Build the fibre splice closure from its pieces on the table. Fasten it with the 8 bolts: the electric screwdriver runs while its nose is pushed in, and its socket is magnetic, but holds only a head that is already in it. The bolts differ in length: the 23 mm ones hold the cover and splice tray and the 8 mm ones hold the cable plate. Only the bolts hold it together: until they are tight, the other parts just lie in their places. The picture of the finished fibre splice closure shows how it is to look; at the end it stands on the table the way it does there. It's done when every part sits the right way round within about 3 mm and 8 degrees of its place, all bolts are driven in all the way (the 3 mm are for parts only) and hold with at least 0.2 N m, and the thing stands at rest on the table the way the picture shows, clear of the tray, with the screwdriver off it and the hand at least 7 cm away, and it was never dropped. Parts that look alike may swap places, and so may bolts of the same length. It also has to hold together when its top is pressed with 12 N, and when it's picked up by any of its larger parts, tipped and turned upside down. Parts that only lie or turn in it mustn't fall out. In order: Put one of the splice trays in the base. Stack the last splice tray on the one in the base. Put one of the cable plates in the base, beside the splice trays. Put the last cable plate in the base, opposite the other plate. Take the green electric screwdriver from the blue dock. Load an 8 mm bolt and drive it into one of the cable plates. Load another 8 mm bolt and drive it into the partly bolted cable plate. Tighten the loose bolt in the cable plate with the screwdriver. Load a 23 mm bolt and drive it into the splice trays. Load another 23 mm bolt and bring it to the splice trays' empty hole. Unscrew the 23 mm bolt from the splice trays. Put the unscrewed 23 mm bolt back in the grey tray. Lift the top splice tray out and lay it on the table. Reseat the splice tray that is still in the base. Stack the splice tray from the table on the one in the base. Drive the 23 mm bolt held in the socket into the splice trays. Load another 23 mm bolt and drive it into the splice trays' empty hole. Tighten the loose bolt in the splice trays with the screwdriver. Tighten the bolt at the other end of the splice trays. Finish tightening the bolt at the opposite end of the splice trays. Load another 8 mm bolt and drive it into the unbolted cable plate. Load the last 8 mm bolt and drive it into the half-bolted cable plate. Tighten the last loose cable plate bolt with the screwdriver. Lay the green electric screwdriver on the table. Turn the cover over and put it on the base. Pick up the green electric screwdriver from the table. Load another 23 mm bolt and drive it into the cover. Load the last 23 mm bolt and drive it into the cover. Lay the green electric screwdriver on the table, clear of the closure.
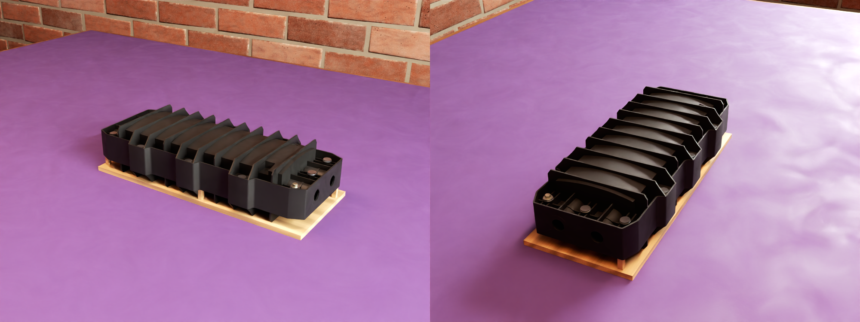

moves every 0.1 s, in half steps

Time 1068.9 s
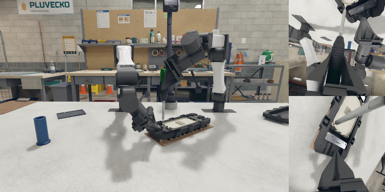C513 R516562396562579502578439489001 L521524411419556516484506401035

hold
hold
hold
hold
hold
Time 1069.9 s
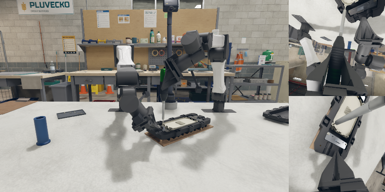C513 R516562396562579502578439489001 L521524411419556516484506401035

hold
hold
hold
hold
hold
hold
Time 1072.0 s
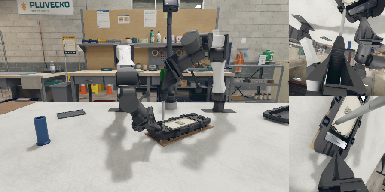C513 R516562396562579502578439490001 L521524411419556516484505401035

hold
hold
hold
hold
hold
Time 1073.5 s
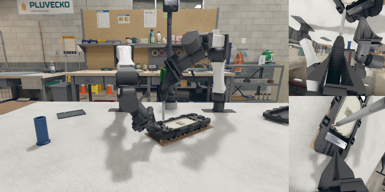C513 R516562396562579502578439490001 L521525411419557516484504401035

hold
hold
hold
hold
hold
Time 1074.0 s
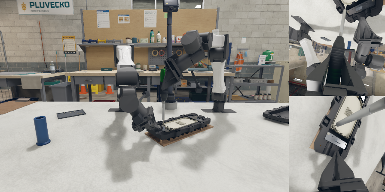C513 R516562396562579502578439490001 L521525411419557516484504401035

hold
hold
hold
hold
hold
hold
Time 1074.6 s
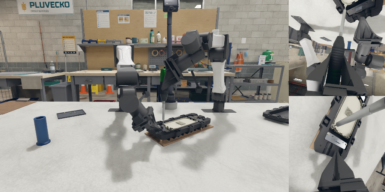C513 R516562396562579502578439490001 L521525411419557516484504401035

hold
hold
hold
hold
hold
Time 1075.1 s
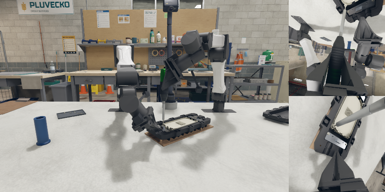C513 R516562396562579502578439490001 L521525411419557516484504401035

hold
hold
hold
hold
hold
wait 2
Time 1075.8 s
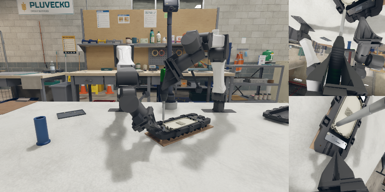C513 R516562396562579502578439490001 L521525411419557516484504401035

hold
hold
hold
hold
hold
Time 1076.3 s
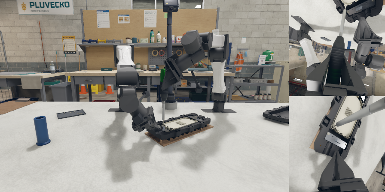C513 R516562396562579502578439490001 L521525411419557516484504401035

hold
hold
hold
hold
hold
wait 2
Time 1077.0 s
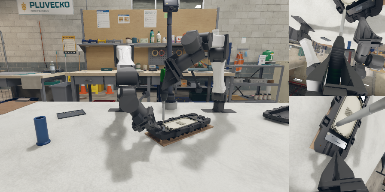C513 R516562396562579502578439490001 L521525411419557516484504401035

hold
hold
hold
hold
hold
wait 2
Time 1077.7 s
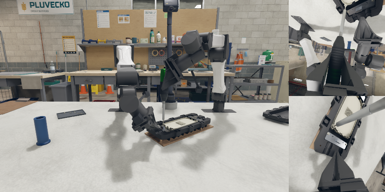C513 R516562396562579502578439490001 L521525411419557516484504401035

hold
hold
hold
hold
hold
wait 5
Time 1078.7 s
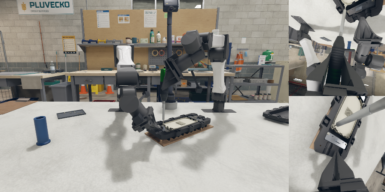C513 R516562396562579502578439490001 L521525411419557516484504401035

hold
hold
hold
hold
hold
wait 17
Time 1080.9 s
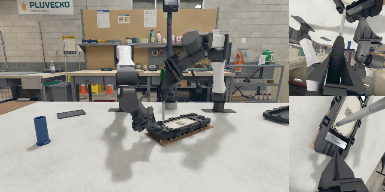C513 R516562396562579502578439490001 L521525411419557516484504401035

hold
hold
hold
hold
hold
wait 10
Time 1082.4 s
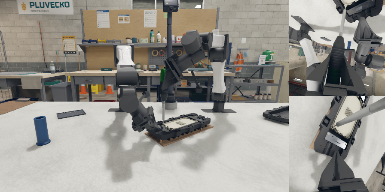C513 R516562396562579502578439490001 L521525411419557516484504401035

hold
hold
hold
hold
hold
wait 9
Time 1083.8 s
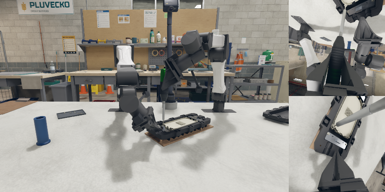C513 R516562396562579502578439490001 L521525411419557516484504401035

hold
hold
hold
hold
hold
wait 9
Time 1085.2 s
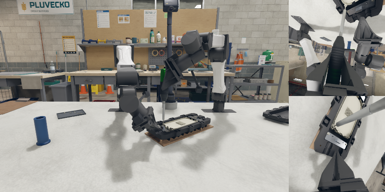C513 R516562396562579502578439490001 L521525411419557516484504401035

hold
hold
hold
hold
hold
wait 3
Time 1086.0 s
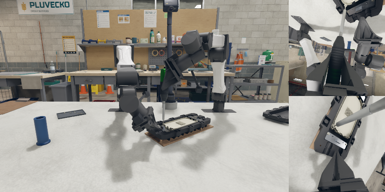C513 R516562396562579502578439490001 L521525411419557516484504401035

hold
hold
hold
hold
hold
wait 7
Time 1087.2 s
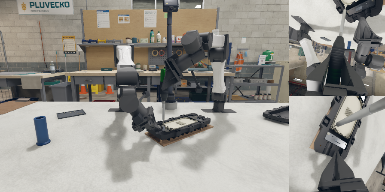C513 R516562396562579502578439490001 L521525411419557516484504401035

hold
hold
hold
hold
hold
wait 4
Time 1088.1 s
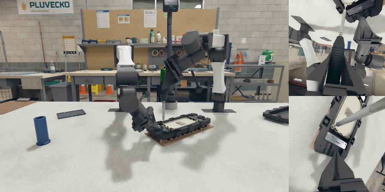C513 R516562396562579502578439490001 L521525411419557516484504401035

hold
hold
hold
hold
hold
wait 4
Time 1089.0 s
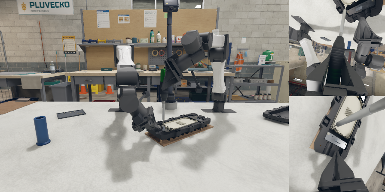C513 R516562396562579502578439490001 L521525411419557516484504401035

hold
hold
hold
hold
hold
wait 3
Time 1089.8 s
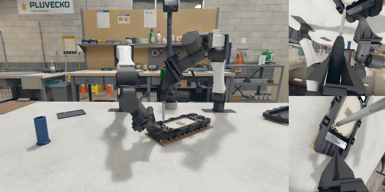C513 R516562396562579502578439490001 L521525411419557516484504401035

hold
hold
hold
hold
hold
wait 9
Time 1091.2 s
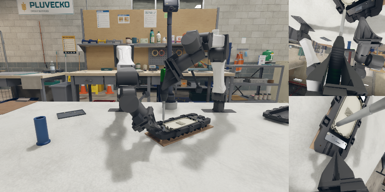C513 R516562396562579502578439490001 L521525411419557516484504401035

hold
hold
hold
hold
hold
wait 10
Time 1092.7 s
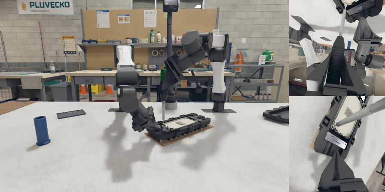C513 R516562396562579502578439490001 L521525411419557516484504401035

hold
hold
hold
hold
hold
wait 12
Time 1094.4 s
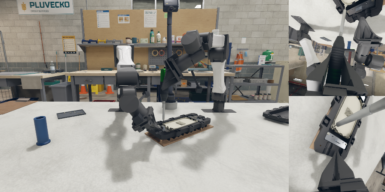C513 R516562396562579502578439490001 L521525411419557516484504401035

hold
hold
hold
hold
hold
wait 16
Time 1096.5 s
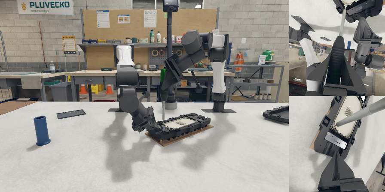C513 R516562396562579502578439490001 L521525411419557516484504401035

hold
hold
hold
hold
hold
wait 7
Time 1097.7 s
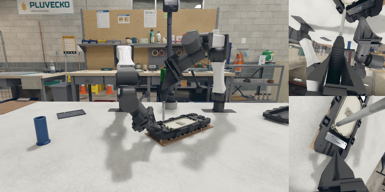C513 R516562396562579502578439490001 L521525411419557516484504401035

hold
hold
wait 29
L488448500490504516500
L492426504486504520500
L494408508482504522500
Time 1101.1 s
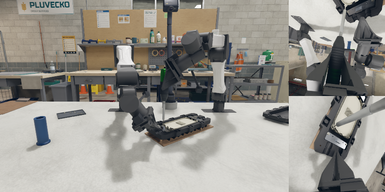C513 R516562396562579502578439490001 L521525411419557516484504401035

L496400508480504524500
L496394510478504524500
L498390510
L498390510478504524500
hold
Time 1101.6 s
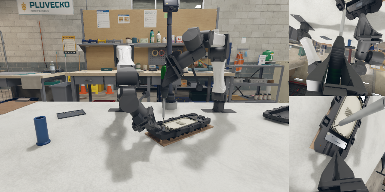C513 R516562396562579502578439490001 L521521411418555514484501401035

hold
hold
hold
hold
hold
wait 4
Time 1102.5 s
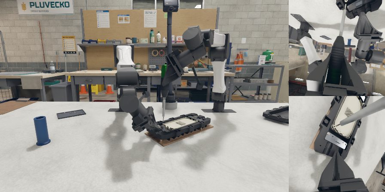C513 R516562396562579502578439490001 L522520412418555514484501401035

hold
hold
hold
hold
hold
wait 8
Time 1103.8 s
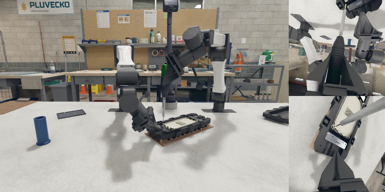C513 R516562396562579502578439490001 L522520412418555514484501401035

hold
hold
hold
hold
hold
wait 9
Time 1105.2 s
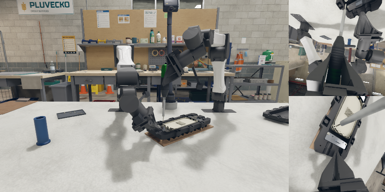C513 R516562396562579502578439490001 L522520412418555514484501401035

hold
hold
hold
hold
hold
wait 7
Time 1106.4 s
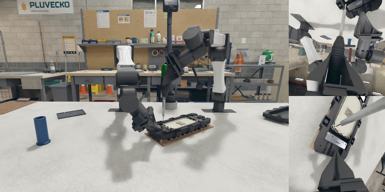C513 R516562396562579502578439490001 L522520412418555514484501401035

hold
hold
hold
hold
hold
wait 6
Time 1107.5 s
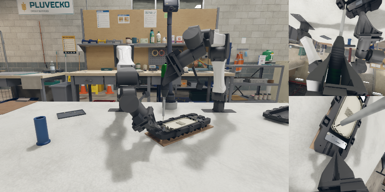C513 R516562396562579502578439490001 L522520412418555514484500401035

hold
hold
hold
hold
hold
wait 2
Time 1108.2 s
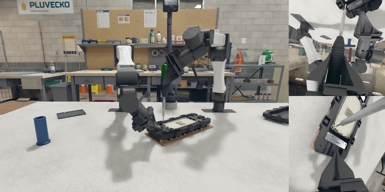C513 R516562396562579502578439490001 L522520412418555514484500401035

hold
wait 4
R480544504502498516500 L494426506488504518500
R484500504502502508500 L490450508496504510500
R488464504502504502500 L494460502500502506500
R492438506502504498500 L506452490502496504500
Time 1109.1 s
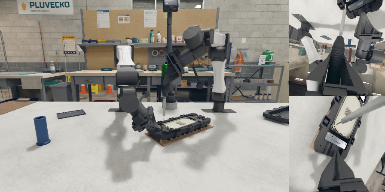C513 R515561396562578502578438489001 L522519412418556515484502401035

R496422506502504496500 L524434476496490506500
R498414502498504496500 L549406467490482512500
R498412496 L577396453484474514500
R498420494492504494500 L599404438482466514500
R498434494 L617404434480460514500
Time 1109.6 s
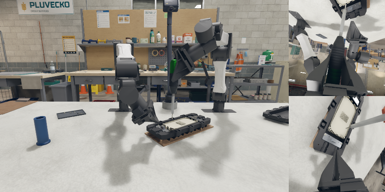C513 R515553396563578502578438489002 L532515404418556504496502400035

R498448496494504496500 L627410440480458514500
R498470498498504500505 L633426450484458512500
R498498502506504506500 L631442454486458510500
R502514504514510516506 L631450456486458508500
R510520510521516528500 L633452462484458508500
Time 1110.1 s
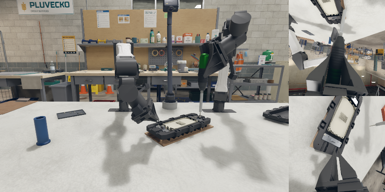C513 R516553396562578503578438488008 L555511396419557485520502402035

R524522514527526542506 L637448468482456506500
R550526525531532557500 L638446476480456506500
R573528535531540569504 L638448486480454506500
R589530542525544576500 L638454496480454504500
R597530544515550580500 L634462502482454504500
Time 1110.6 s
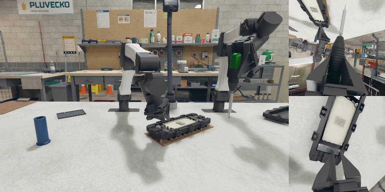C513 R529555401538592506589466470018 L585511393429559461550503414035

R597528544503554582500 L628466508482454502500
R593524546491556578500 L616466508482458502500
R591520550477556572500 L598464510480464502500
R585514552469552561500 L574462505480474502500
R581510553463544551500 L546462501478482500500
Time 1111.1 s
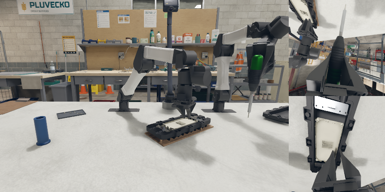C513 R551556412503600492588494453018 L606513396441560446570504429035

R571512547465534539500 L524462496
R557516541471524529500 L508462492480496500500
R537524531482516522500
R520528518492508516500 L502460488
R506526506498506512500
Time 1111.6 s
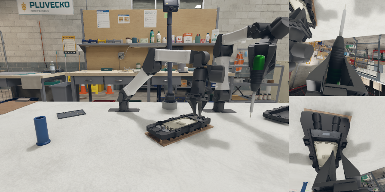C513 R564557421491597479585496447018 L607513397443560444572504430035

R498522498
hold
hold
hold
hold
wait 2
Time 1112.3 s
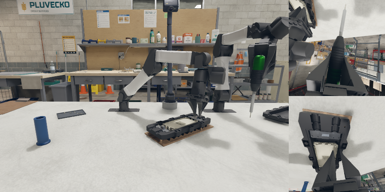C513 R564558421490597479585497447018 L607513397443560444572504430035

hold
hold
hold
hold
hold
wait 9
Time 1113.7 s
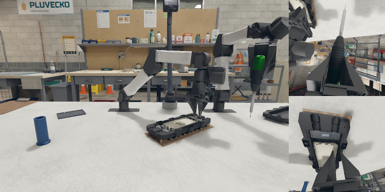C513 R564557421490597479585497447018 L607513397443560444572504430035

hold
hold
hold
hold
hold
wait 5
